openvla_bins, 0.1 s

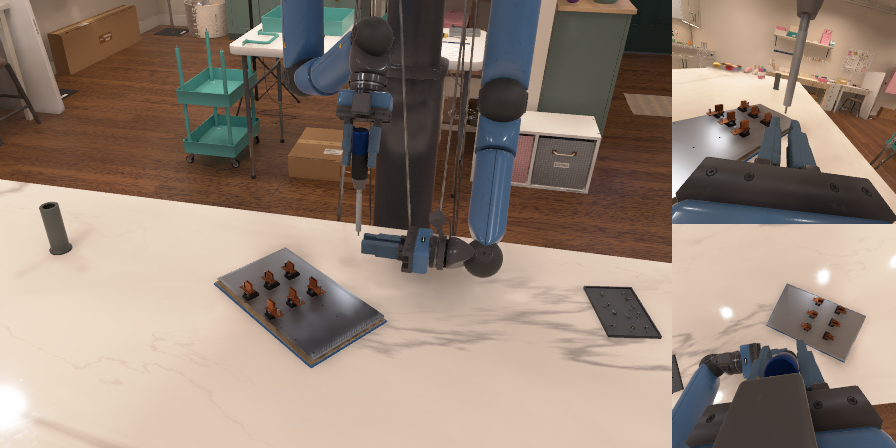R 42 -117 1094, -11 99 2, -97 -11 21, 36. L 65 39 1196, -97 -12 20, 23 -51 83, 14. Camera 747, 0 -85 -52

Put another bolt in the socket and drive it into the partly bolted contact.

112 132 131 128 128 128 1 134 129 127 128 128 128 37
